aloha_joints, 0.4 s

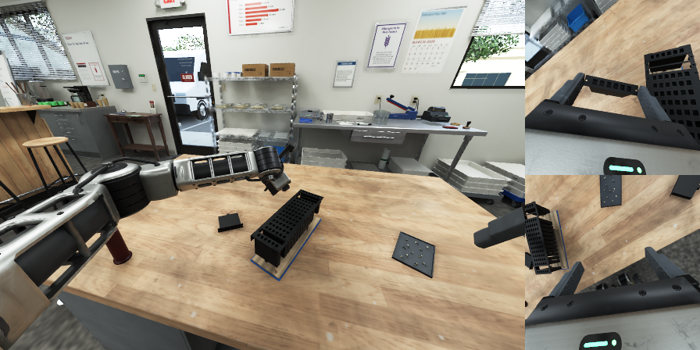R joints 117 77 -81 134 -82 98 77, 348 -280 291, 42 0 -91, -31 -94 -14, 108. L joints 87 26 -86 83 -142 65 22, 668 105 199, 81 0 -59, -42 -70 -58, 93. Torso joints 336. Base. Camera 129 22 479, 87 22 -45, 24 -97 0
[1.510, 0.457, -1.509, 1.454, -2.477, 1.132, 0.386, 0.85, 2.040, 1.352, -1.406, 2.342, -1.428, 1.707, 1.348, 0.98, 0.336, 0.000, 0.000, 0.000]

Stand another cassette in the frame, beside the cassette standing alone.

[1.512, 0.287, -1.442, 1.407, -2.493, 1.135, 0.692, 0.73, 2.086, 1.347, -1.443, 2.333, -1.416, 1.707, 1.345, 0.98, 0.332, 0.000, 0.000, 0.000]
